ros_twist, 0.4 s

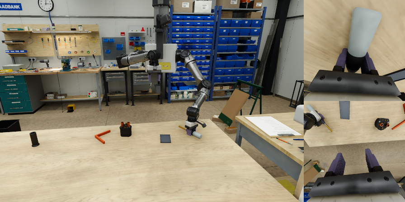R 561 30 433, 0 0 -100, 42 -91 0, 56. L 549 319 19, 0 -1 -100, 76 -65 1, 38. Base. Camera 1810 263 689, -93 -19 -32, -19 98 -1

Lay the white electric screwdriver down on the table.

right_twist: {linear: {x: 0.000, y: 0.000, z: 0.000}, angular: {x: 0.00, y: 0.00, z: 0.00}}
right_gripper: {position: 0.056}
left_twist: {linear: {x: 0.000, y: 0.001, z: -0.013}, angular: {x: 0.00, y: 0.00, z: 0.00}}
left_gripper: {position: 0.000}
cmd_vel: {linear: {x: 0.000, y: 0.000}, angular: {z: 0.000}}
